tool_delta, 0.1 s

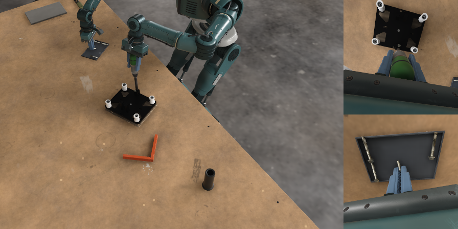R -452 1240 1469, -1 100 0, -22 0 -97, 4. L -173 1046 1105, -13 96 -23, -86 0 52, 33. Base. Camera 1256, 0 78 62, 100 0 0

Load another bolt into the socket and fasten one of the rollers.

R500501492500500501496 L499500503500500500468
